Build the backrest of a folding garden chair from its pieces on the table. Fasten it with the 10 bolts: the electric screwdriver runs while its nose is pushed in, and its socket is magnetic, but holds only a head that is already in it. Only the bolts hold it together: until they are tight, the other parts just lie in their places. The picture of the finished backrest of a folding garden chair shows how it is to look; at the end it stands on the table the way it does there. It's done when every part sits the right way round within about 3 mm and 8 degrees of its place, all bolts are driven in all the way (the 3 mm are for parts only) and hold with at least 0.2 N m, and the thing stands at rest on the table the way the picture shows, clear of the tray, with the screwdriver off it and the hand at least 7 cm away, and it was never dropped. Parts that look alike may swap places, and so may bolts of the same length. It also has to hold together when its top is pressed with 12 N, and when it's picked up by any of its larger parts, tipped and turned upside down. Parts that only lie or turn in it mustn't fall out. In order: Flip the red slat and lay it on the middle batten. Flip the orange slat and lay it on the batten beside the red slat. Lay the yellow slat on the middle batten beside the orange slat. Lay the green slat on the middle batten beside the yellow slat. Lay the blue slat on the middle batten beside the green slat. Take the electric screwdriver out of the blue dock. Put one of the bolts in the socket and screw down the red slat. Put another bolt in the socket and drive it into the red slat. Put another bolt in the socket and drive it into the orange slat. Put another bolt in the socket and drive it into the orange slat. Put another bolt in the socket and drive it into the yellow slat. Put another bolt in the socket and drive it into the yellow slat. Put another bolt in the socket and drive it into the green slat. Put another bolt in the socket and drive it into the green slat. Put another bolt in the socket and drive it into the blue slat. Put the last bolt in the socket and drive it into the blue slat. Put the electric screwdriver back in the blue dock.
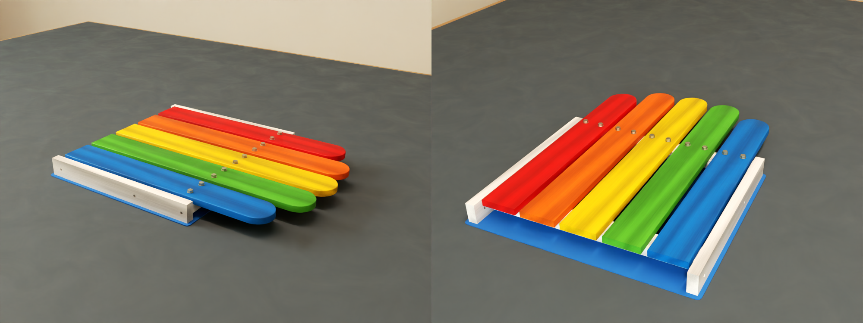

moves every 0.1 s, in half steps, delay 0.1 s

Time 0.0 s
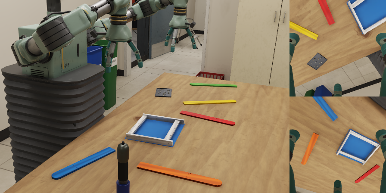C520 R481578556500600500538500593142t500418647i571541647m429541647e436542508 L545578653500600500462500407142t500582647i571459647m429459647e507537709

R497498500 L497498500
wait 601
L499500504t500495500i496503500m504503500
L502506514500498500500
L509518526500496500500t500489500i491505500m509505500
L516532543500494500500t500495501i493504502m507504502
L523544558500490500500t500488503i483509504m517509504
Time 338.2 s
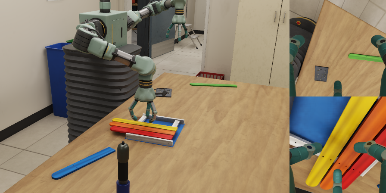C520 R506648601500600498468498405064t500461642i535520642m465520642e439564604 L563596815499600501581500559114t500568650i555468651m445468651e523552869

R466410520502516501500 L573554446498466499500t500487500i483510499m517510499
R458400524503522500500 L578558438500464497500t500485498i482510496m518510496
R450398528503524500500 L581560435500464497500t500485495i483510490m517510490
R445398532500528500500 L580562436500464497500t500476491i481511488m519511488
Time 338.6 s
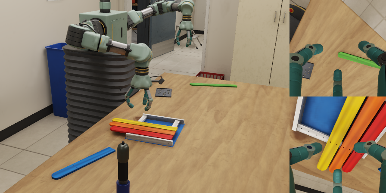C520 R500633605500600499457499409064t500461642i535520642m465520642e429559604 L577606806499600501567500575062t500547650i530483649m470483649e535550859

R444398534500528500500 L582566440498464499500t500500498i512493499m488493499e567508423
R443398535502530501500e451482507 L581568442498464499500
R443398535502530501500 L579570444500464497500t500504499i507496491m493496491
R444400534502530501500 L575574446500466497500t500497493i503498495m497498495
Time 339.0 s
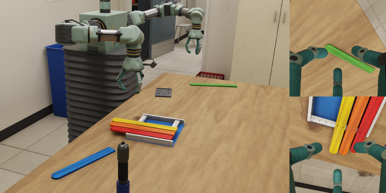C520 R491615610501600499442500418064t500461642i535520642m465520642e419557605 L591618794499600501549500587064t500542647i533480646m466481646e546553845

R446406535502528501500 L573578446500468497500t500497495i500500496m500500496
R450418533503526502500 L572580448498468499500t500501500i502499501m499499501
R456432530502522501500 L570580447500468497500t500500499i501500500m499499500
R465448522502518501500 L569582448500468497500i501500500m499500500
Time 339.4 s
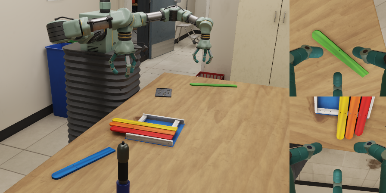C520 R481599616501600500429500429064t500461642i535520642m465520642e412556607 L605632784499600501530500595059t500539642i532481640m468481640e556561830

R475464514502512501500 L565580450500470497500
R485480507 L557574457500474497500t500500499
L547562465500478497500
L533544474500484497500
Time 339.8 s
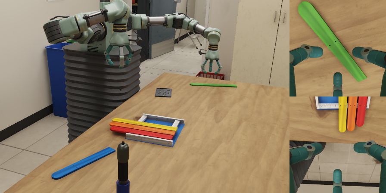C520 R478593618500600501425501434064t500461642i535520642m465520642e411556607 L616647776499600500512500599059t500537640i533481640m467481640e561571814

L522528483500488497500
R498496503 L510512493
L504504498
hold
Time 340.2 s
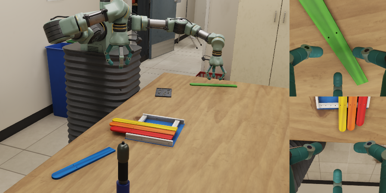C520 R477593618500600501425501434064t500461642i535520642m465520642e411556607 L620652772500600500506500600060t500538640i533481640m467481640e562575808

hold
hold
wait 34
L499500502
L499508502
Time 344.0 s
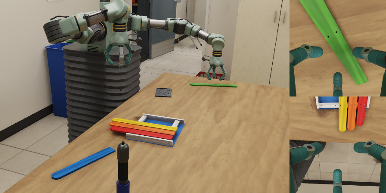C520 R477593618500600501425501434064t500461642i535520642m465520642e411556607 L621653772500600500506500600060t500538640i533481640m467481640e562575808

L499520502
L500532500
L500538500
L499538502
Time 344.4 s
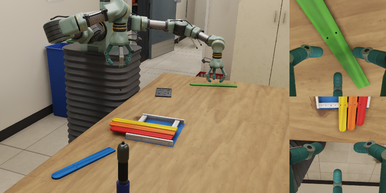C520 R477593618500600501425501434064t500461642i535520642m465520642e411556607 L621658772500600500506500600060t500538640i533481640m467481640e562578806

L499532502
L499522502
L499512502
hold
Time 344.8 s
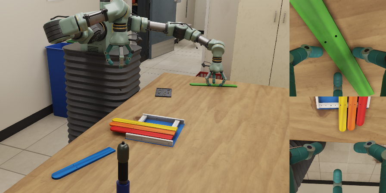C520 R478593618500600501425501434064t500461642i535520642m465520642e411556607 L621663772500600500506500600060t500538640i533481640m467481640e562582804

L498502503i499500500m501500500
L499504502t500496499i495502499m505502499
L499506502i495503499m505503499
L499508502
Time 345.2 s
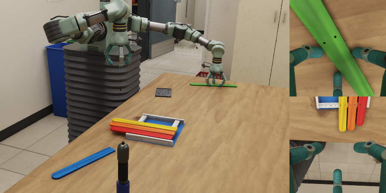C520 R477593618500600501425501434064t500461642i535520642m465520642e411556607 L621664772500600500506500600053t500535639i530483639m470483639e562582804

L498508503i498501499m502501499
Lt500498499i498501499m502501499
L496508502
Li498502499m502502499
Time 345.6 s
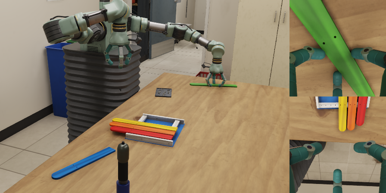C520 R477593618500600501425501434064t500461642i535520642m465520642e411556607 L621664772501600501506499600050t500535638i528483638m472483638e562583803

Lt500497498i498502498m502502498
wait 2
Li499501498m501502498
Lt500497499
hold
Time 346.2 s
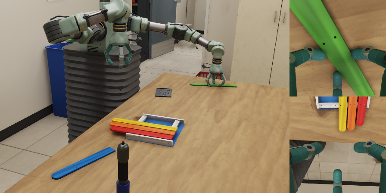C520 R477593618500600501425501434064t500461642i535520642m465520642e411556607 L621665772501600501506499600048t500535636i526484636m474484636e561583803

Lt500496498i499502498m502502498
L497494500t500495498
L496482502i498502498
L496462502
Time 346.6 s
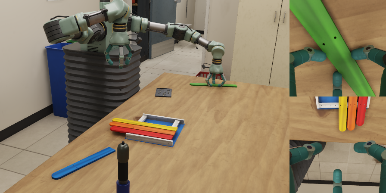C520 R478593618500600501425501434064t500461642i535520642m465520642e411556607 L621664772500600500506500600047t500534635i525484634m475484634e562583804

L497446505m501502499
L497444505
L498452503
L497468500
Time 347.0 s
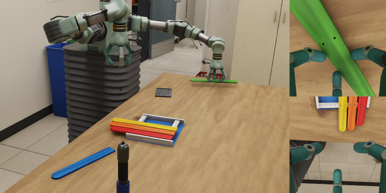C520 R477593618500600501425501434064t500461642i535520642m465520642e411556607 L621656772501600500506500600046t500533635i525484634m475484634e562577807

hold
hold
hold
hold
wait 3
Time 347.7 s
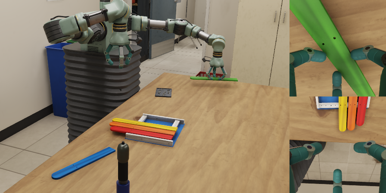C520 R478593618500600501425501434064t500461642i535520642m465520642e411556607 L621654772500600500506500600046t500533635i525484634m475484634e562576807

hold
hold
hold
hold
Li500503499
hold
hold
Li499502499
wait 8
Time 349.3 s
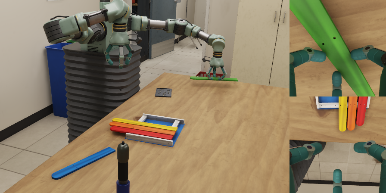C520 R478593618500600501425501434064t500461642i535520642m465520642e411556607 L621654772500600500506500600046t500533635i525484634m475484634e562576807

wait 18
L497494500
L492488497498502499500
L483478486497504500500
L473472473499506502500
L459468451499510502500
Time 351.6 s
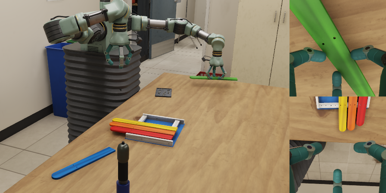C520 R478593619500600501425501434064t500461642i535520642m465520642e411556607 L619651770500600499508501600046t500533635i525484634m475484634e562574809

L442466434499512502500
L430466419497516500500
L421468412497516500500
L418476408497518500500
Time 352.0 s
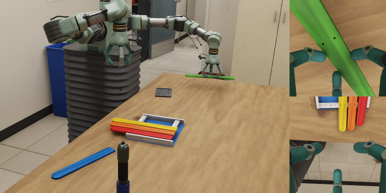C520 R477593618500600501425501434064t500461642i535520642m465520642e411556607 L608646756500600499516501599046t500533635i525484634m475484634e562569808

L416480404498518503500
L416486404498518503500
L419488403496518502500
L420494406496518502500
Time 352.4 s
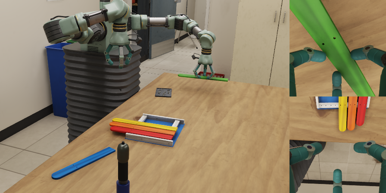C520 R477593618500600501425501434064t500461642i535520642m465520642e411556607 L594643739499600497527503596046t500533635i525484634m475484634e563567802

L420500406496518502500
L416506408497518500500e498504430
Re504494501 L414510407497518500500
L416514408497518500500
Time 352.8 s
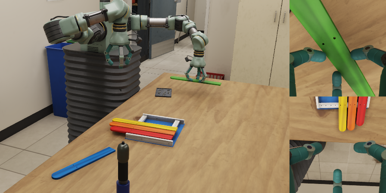C520 R477594618500600501425501434064t500461642i535520642m465520642e411557607 L579645722498600496538504592046t500533635i525484634m475484634e563568790

L421512407496518502500
L423522408496518502500
L423528408496518502500
L427528416496516499500
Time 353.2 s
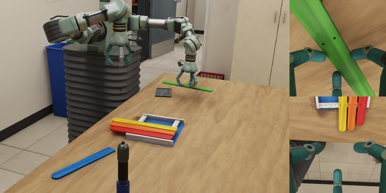C520 R477593618500600501425501434064t500461642i535520642m465520642e411556607 L565648704496600495548506588046t500533635i525484634m475484634e561571776

L435528426496514499500
L447522443497512500500
L461516458497508500500
L476508475
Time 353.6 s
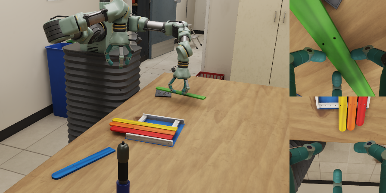C520 R477593618500600501425501434064t500461642i535520642m465520642e411556607 L555653692496600494555508583046t500533635i525484634m475484634e557575765

L487502491498502499500
hold
hold
hold
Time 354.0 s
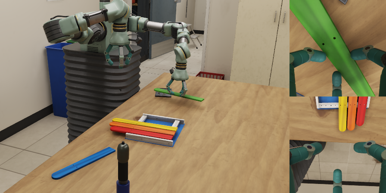C520 R477593618500600501425501434064t500461642i535520642m465520642e411555607 L554654691496600493555508583046t500533635i525484634m475484634e557575763

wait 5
B499497501
B498490503
B496483505
B495475508
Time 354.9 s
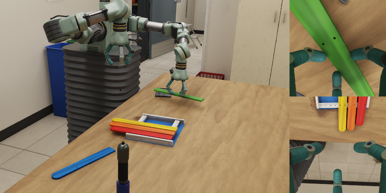C520 R477593617500600500425500434064t500461642i535520642m465520642e410556604 L553654690496600493555508583046t500533635i525484634m475484634e554575761

B493469510
B492462512
B491456513
B490451515
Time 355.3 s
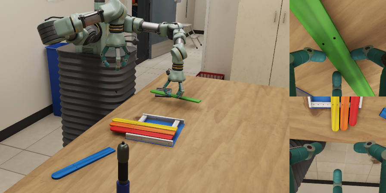C520 R473593606500600501427501432064t500461642i535520642m465520642e406556590 L547654681496600493552508585046t500533635i525484634m475484634e546575752

B489447516
B488442518
B487438519
B487436520
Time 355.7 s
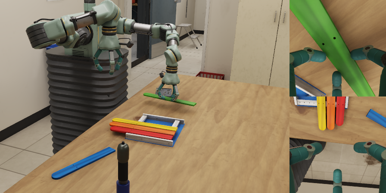C520 R467593589500600501430501428064t500461642i535520642m465520642e401556568 L537654667497600493548508587046t500533635i525484634m475484634e532575737

B487435520
B487434520
L500498503 B486433520
B486434520
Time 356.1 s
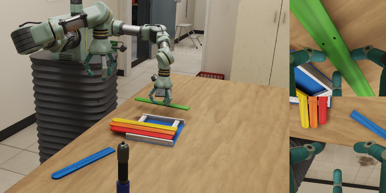C520 R461593567500600501435501424064t500461642i535520642m465520642e397555543 L527654649497600493543508590046t500533635i525484634m475484634e518575719

B487436520
B488438519
B488441518
B489445517
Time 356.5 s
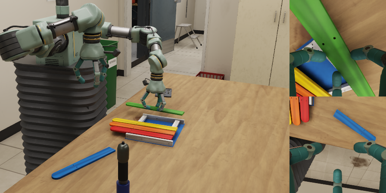C520 R457593546500600501439501421064t500461642i535520642m465520642e394555519 L517654632498600492538508592046t500533635i525484634m475484634e505575701

B490450515
B491455514
B491461512
B493468510
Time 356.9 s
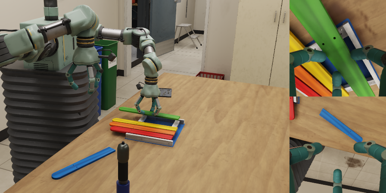C520 R455593529500600501442501418064t500461642i535520642m465520642e393555501 L511654618498600492534508594046t500533635i525484634m475484634e496575688

B494474508
B496481506
B497488504
hold
